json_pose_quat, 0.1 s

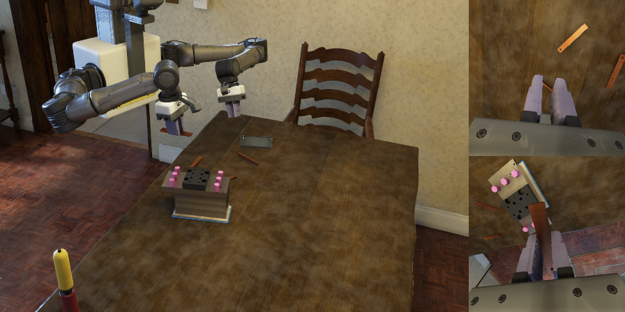R 576 -244 373, 10 8 -99, 21 -98 -6, 15. L 481 151 256, 38 -18 -91, -89 -33 -31, 15. Base. Camera 1515 -1132 1046, -54 67 -51, 77 64 4
{"right": {"position": [0.576, -0.244, 0.373], "rotation": [0.037, -0.992, -0.105, -0.053], "gripper": 0.015}, "left": {"position": [0.481, 0.151, 0.256], "rotation": [0.042, -0.787, 0.578, -0.211], "gripper": 0.015}, "base": [0.000, 0.000, 0.000]}

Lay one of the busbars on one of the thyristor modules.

{"right": {"position": [0.598, -0.206, 0.342], "rotation": [0.025, -0.984, -0.172, -0.034], "gripper": 0.006}, "left": {"position": [0.476, 0.180, 0.259], "rotation": [0.102, -0.796, 0.569, -0.181]}}
